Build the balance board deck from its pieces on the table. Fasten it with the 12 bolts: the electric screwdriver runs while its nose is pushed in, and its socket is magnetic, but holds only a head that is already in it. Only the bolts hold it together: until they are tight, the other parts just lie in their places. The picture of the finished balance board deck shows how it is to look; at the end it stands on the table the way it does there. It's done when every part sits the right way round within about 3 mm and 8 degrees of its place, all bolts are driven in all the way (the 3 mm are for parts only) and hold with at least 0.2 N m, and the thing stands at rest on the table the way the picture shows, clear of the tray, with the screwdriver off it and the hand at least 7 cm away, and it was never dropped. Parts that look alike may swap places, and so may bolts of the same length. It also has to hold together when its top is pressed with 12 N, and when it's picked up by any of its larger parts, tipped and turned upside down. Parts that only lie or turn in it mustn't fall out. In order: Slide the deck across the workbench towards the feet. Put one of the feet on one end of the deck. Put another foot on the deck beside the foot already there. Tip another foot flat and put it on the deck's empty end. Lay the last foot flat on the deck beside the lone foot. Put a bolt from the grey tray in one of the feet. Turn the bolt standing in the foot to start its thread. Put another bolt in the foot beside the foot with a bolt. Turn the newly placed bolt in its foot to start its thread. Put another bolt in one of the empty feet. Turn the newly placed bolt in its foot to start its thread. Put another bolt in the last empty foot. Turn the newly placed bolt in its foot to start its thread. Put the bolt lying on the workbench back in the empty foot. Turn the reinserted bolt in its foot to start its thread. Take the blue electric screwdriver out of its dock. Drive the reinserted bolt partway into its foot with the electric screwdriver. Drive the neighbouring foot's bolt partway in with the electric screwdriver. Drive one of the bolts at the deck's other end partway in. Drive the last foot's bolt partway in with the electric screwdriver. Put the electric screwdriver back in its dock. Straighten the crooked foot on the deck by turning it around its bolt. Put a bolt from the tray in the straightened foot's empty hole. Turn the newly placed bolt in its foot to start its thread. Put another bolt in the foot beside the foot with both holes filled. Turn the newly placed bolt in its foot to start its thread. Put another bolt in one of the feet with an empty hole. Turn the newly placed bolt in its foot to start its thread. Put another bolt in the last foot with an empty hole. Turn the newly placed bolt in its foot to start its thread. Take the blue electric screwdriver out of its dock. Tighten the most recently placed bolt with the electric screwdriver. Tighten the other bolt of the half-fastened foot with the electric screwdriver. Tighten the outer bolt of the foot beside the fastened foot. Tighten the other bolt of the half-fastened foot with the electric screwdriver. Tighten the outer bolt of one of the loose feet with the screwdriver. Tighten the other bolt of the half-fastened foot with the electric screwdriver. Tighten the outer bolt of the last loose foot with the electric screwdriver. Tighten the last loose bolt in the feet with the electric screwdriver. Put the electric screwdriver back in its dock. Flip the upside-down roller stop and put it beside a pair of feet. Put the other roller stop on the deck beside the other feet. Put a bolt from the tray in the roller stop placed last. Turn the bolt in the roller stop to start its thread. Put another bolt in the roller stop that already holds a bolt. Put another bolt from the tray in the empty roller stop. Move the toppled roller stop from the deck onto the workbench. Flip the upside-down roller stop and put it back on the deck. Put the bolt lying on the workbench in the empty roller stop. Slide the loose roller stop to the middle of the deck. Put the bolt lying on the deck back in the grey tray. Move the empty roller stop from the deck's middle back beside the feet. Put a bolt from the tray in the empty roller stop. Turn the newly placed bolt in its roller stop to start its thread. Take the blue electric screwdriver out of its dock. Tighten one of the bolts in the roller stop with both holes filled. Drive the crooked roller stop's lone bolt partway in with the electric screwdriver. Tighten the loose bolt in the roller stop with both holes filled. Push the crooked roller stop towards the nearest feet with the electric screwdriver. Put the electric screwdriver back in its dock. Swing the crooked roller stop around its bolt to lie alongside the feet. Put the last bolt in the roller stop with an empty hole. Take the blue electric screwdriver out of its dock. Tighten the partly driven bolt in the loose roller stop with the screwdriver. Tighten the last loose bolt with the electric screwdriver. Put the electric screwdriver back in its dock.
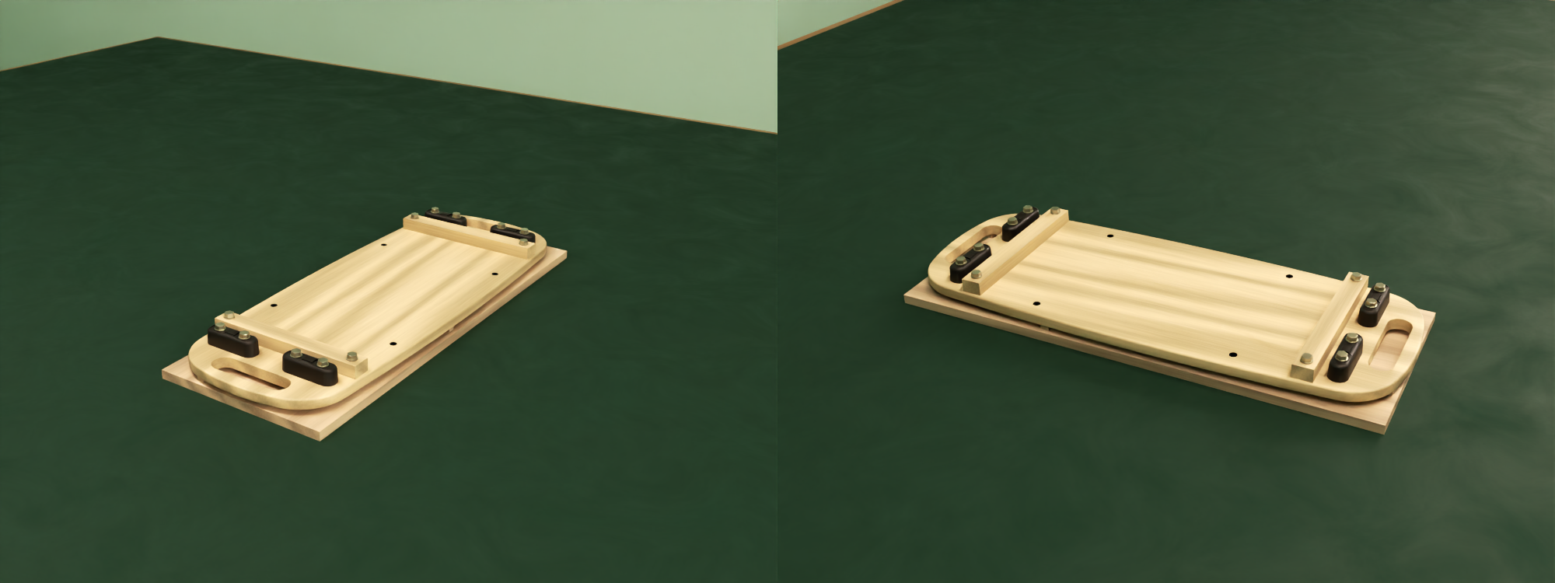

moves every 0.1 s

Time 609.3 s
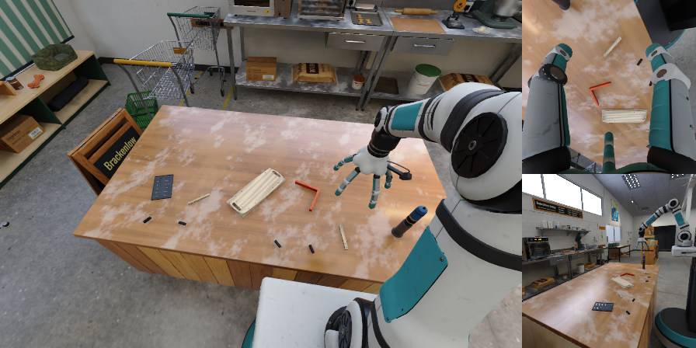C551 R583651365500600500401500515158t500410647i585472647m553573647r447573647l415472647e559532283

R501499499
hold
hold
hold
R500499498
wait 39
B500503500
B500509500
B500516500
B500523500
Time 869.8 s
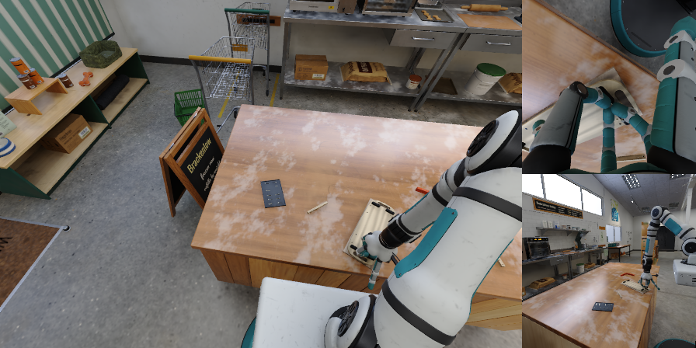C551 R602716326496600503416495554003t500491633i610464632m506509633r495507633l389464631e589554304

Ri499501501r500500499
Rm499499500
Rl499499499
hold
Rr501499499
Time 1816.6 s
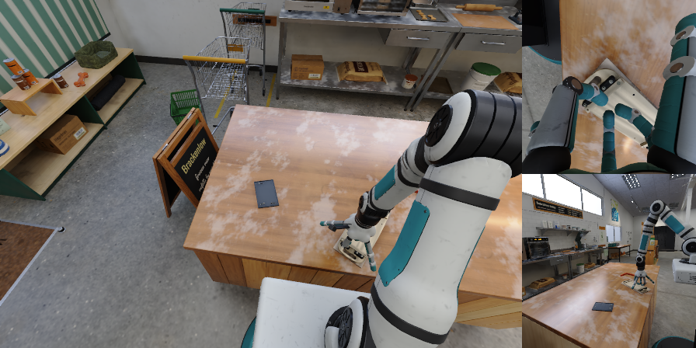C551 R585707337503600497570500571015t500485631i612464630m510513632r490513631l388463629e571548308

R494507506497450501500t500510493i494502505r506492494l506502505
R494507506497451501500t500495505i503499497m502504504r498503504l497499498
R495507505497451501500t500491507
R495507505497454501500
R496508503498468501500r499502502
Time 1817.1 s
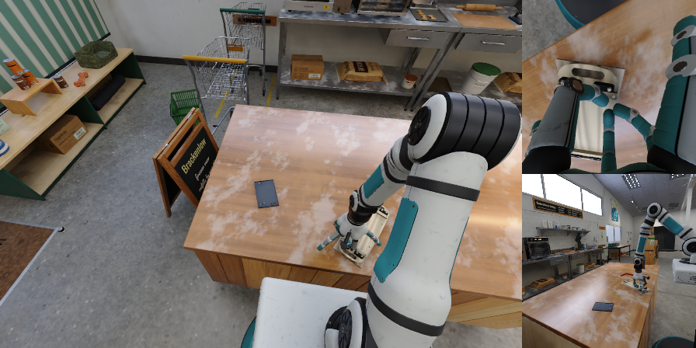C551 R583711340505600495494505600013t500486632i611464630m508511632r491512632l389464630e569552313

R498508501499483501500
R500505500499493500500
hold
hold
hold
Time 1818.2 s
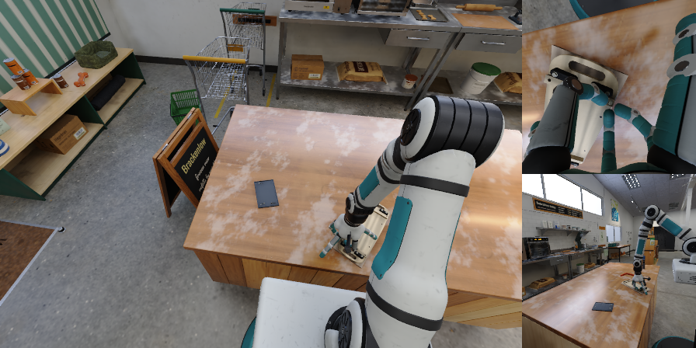C551 R582716341505600495471507595016t500484632i612464629m509513633r491513633l388463629e570555316

R501502498
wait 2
Rt500501500m499499500r501499500
Rt500504500m497496500r503496500
Rt500505500
Rm497495500r503496500
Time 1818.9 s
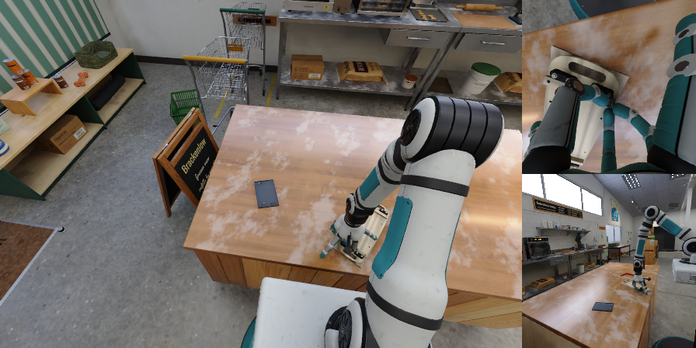C551 R582716341505600495470507595010t500487632i612464629m507511633r492510633l388463629e570556316

Rt500505500m497495499r503496499
Rt500505500m500499499r500500499
Rt500500499m498499499r501499499
Rt500499499i499500501m498498498l502501502
Ri499500502l503501503
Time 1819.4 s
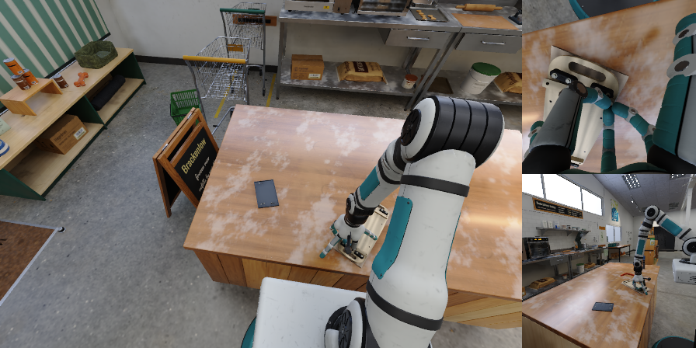C551 R582716341505600495470507595006t500490632i612464629m507509634r493509633l388463629e570556316

Rm498498498
Ri497501503l503501502
Ri496501503l502501502
hold
hold
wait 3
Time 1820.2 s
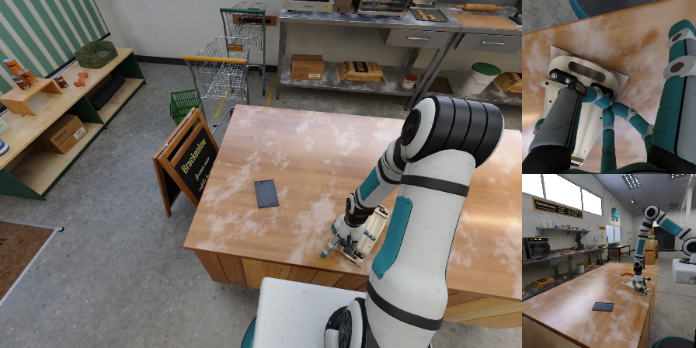C551 R582716341505600495471507595006t500489632i608465633m507509634r493508633l392465633e570556316

Rt500499500i501500499m499499498r501500499l499500499
Rt500501501i505499496m499499499r501500500l496498496
Rt500504501
hold
R500500500t500499499i501500500m498499498r501499499l499500499
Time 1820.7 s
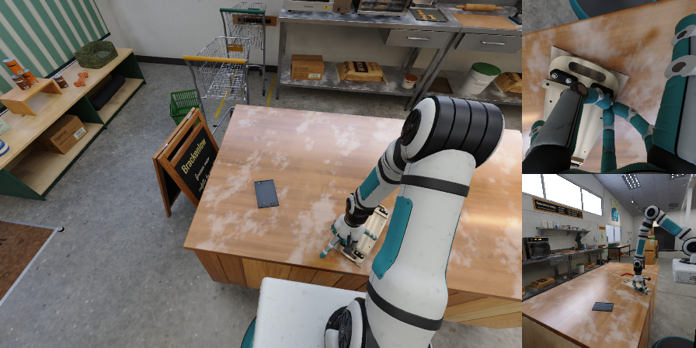C551 R582716341505600495471507595005t500492633i613464629m508510634r493509633l388463630e570556316

Rt500498499i498500502l501501501
Ri496501503l503501502
Ri498501502l503501503
Rr501500500
Ri502499498
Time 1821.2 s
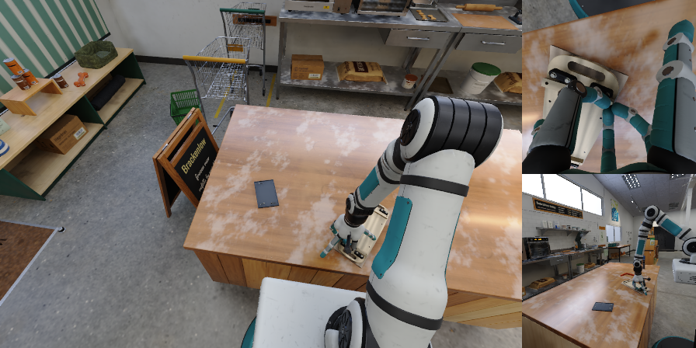C551 R582716341505600495470507595006t500490632i609465633m507509633r493508633l391464632e570556317

hold
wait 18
Ri503499497l501500500
Rt500498500i504499497m500500499r500501499l500500499
R501498499500502500500t500495501m502503500r498505500l497499498
R501497499501519499500t500492501m504506500r496507500l495499496
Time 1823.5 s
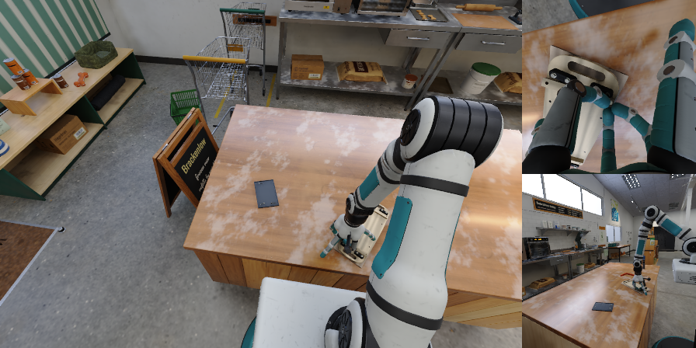C551 R582716341505600495472507596008t500488632i610464632m508510632r493509632l391465632e570556316

R500496499502538497500i503499497l496499497
R500494499502549497500t500496500
R500492499503552497500
R501490498503552497500
R502489498503552497500t500499500m501501500r499501500
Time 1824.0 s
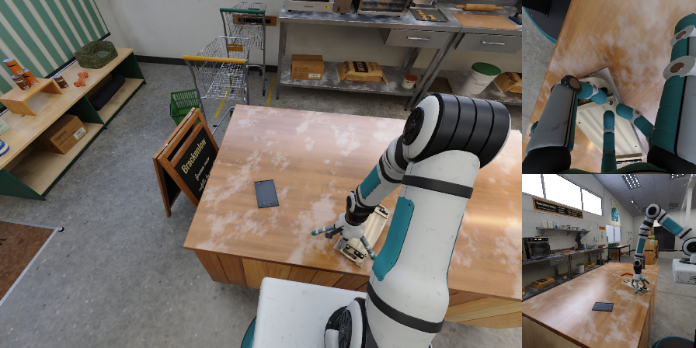C551 R582713341506600494554502584021t500481633i612463629m511515633r489515632l387464629e569553314

R507487493504552499500t500497500m502503500r498503500
R512485488505551501500t500497500
R513485485505547501500
R512487486504541501500
R509490490503529502500
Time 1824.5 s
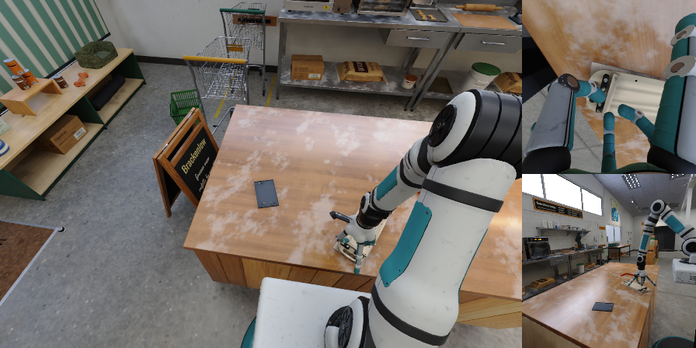C551 R587706336502600499600498510028t500478633i613463629m513518633r487518632l387464629e572547305

R506493493501518501500
R504497497500508500500
R501499498500502500500
R500499499
hold
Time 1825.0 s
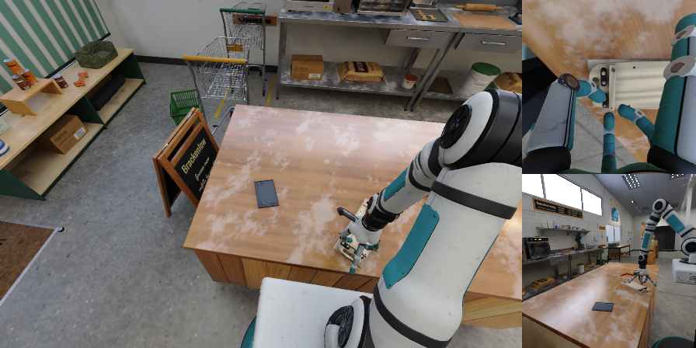C551 R588704334500600500600500493028t500478633i613463629m513518633r487518633l387464629e573545303

hold
hold
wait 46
R500500499500495500500t500503500m499498500r501498500
R499501500500476500500t500505500m497496500r503496500
R498501502499458500500t500505500
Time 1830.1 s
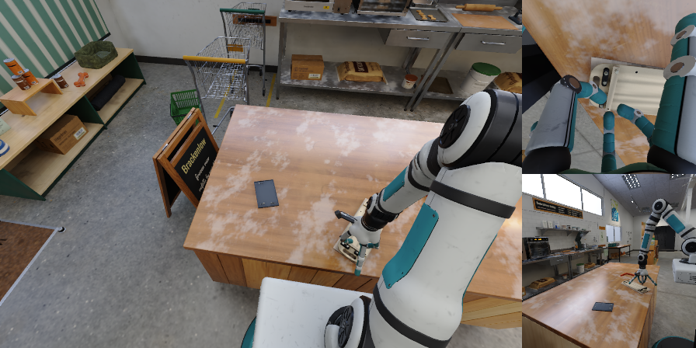C551 R588704334501600500600499508024t500481633i613463629m512516633r488517633l387464629e573546303

R498502502499450500500t500501500m499499500r501500500
R498503502499448500500t500506496i498501502m497496497r503496497l503501502
R498503502499447500500t500511492i494502505m494492493r506492493l506502505
R498503502499448500500t500513491m492490492r507489492l506502505
R498502501498448501500t500508495i494502505r505492495l506502505
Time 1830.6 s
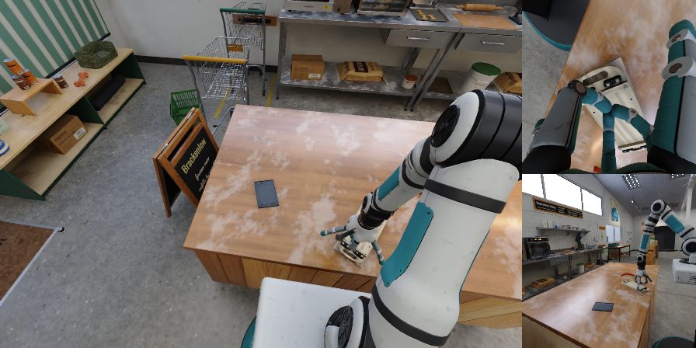C551 R587706336502600499550500587004t500492626i608465633m507508628r493509628l392465633e573547306

R498502501498448501500t500492507i505498496m502505505r498504505l495498496
R498503502499448501500i506498495
R498503503499448501500t500491506
R498503503498448500500
R498503503498448500500
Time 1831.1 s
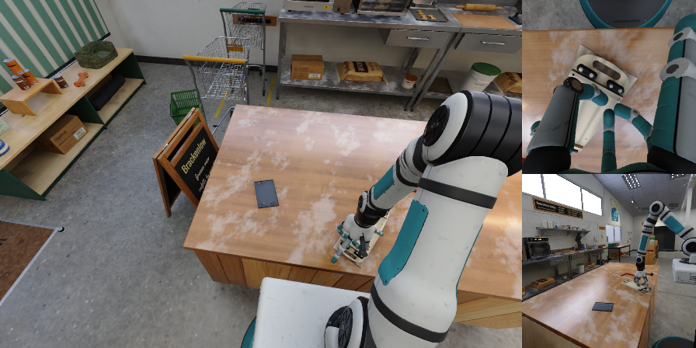C551 R586708338503600497447504585015t500484633i612463630m509513633r491512633l387463629e572549308

R497503502498448501500
R497503502498448502500
R498503502497448502500
R499503503497449501500
R498503503498449501500
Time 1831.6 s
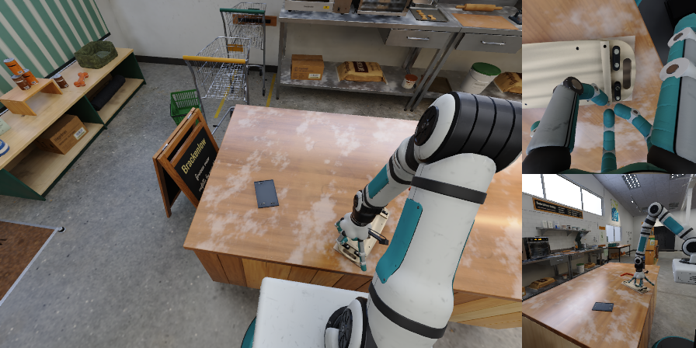C551 R585710339504600495401505513015t500484632i612463630m509513633r491513633l387463629e571551311

R497503502498448502500
R497503502497448502500
R498502503497448502500
R498502503497449503500
R498503502497453503500
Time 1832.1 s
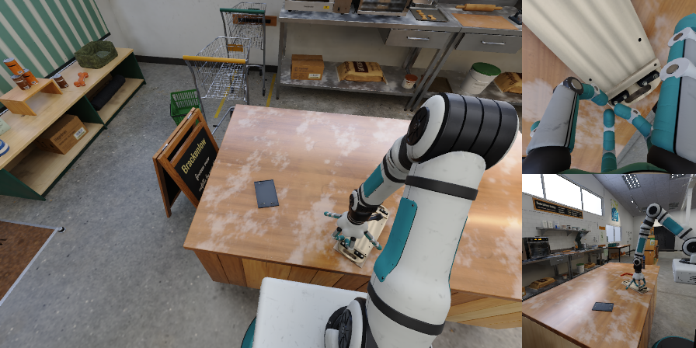C551 R583712341505600494433499426015t500484632i612463630m509513633r491513633l387463629e570553313

R499506501498467502500
R499507500499482501500
R500504499500493500500
hold
hold
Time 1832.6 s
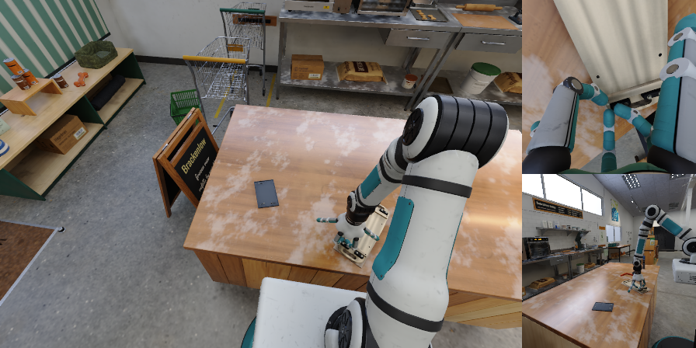C551 R583714341506600494461497408015t500484632i612463630m509513633r491513633l387463629e570555315

hold
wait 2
R500501499
R500503499
R500504500
R500503500
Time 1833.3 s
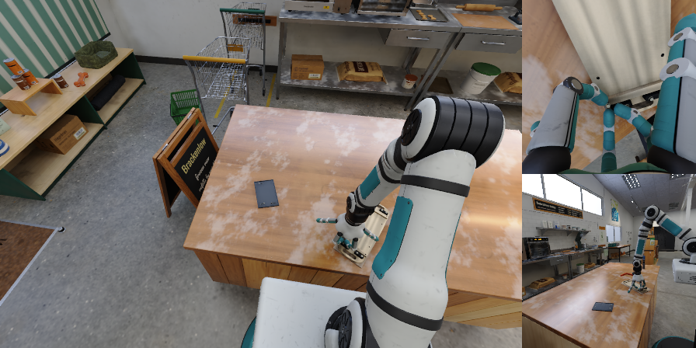C551 R583716342506600494461497408015t500484632i612463630m509513633r491513633l387463629e570556316

hold
R500500499
Rt500501500m499499500r501499500
Rt500505500m497496500r503496500
hold
Rt500505500m497495500r503496500
Rt500505500m497495499r503495499
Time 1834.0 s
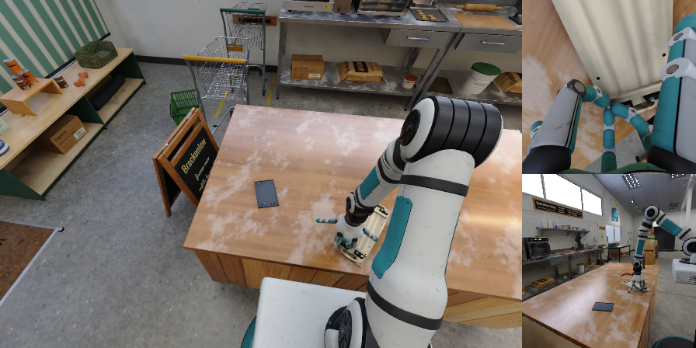C551 R582716342506600494461497408007t500489633i612463630m507509633r493509633l387463629e570556317

Rt500505500m496495499r504495500
Rt500500499m495495501r501500499
Rt500501498i499500500m498499498r502500498l501500501
Rt500500499i499500501
Rm501501497l502501502
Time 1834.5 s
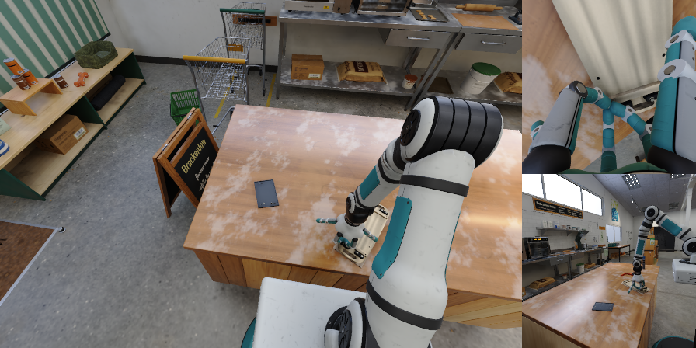C551 R582716342506600494461497408002t500491632i611464631m505506634r494507633l388463629e570556317

Rm500500499r501499499
Ri500500499
Ri499500500
Rl501500501
Ri499501501
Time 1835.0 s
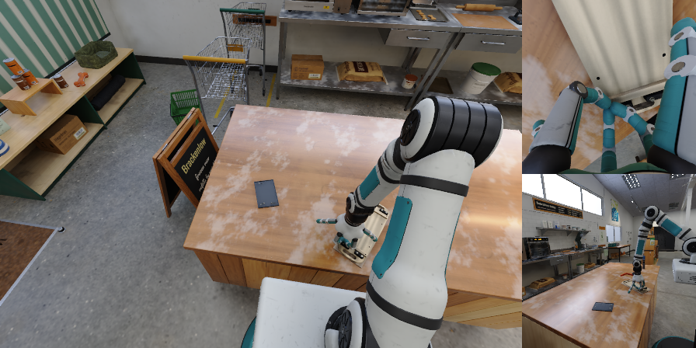C551 R582716342506600494461497408002t500491632i610464631m506507633r495507632l389464631e570556317

R501499499
R501499498500503500500
R501499498501522499500i499500501
R500499498503542498500
R500500499503550497500
